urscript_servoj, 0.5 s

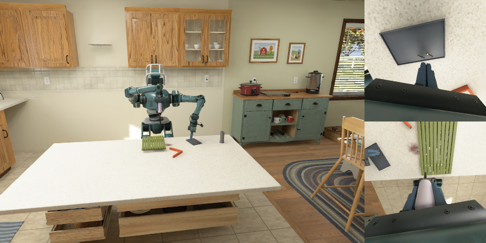R joints 112 9 -86 79 -69 101 -117, 439 17 1075, 0 0 -100, 17 -99 0, 33. L joints 98 46 -119 77 -70 62 -71, 543 294 810, 4 -17 -98, 99 -8 6, 2. Torso joints 322. Base. Camera 2499 -86 1568, -95 14 -29, 15 99 0
servoj([1.9619, 0.1594, -1.4950, 1.3830, -1.2069, 1.7690, -2.0377]) # right
rq_move(178) # right
servoj([1.7177, 0.8098, -2.0834, 1.3519, -1.2222, 1.0841, -1.2452]) # left
rq_move(251) # left
set_torso([0.322])
set_base([0.000, 0.000, 0.0000])

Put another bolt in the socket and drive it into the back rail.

servoj([1.9634, 0.1591, -1.4938, 1.3821, -1.2060, 1.7708, -2.0383]) # right
rq_move(252) # right
servoj([1.5509, 1.0284, -1.8731, 1.7202, -0.9798, 0.7063, -1.1823]) # left
rq_move(255) # left
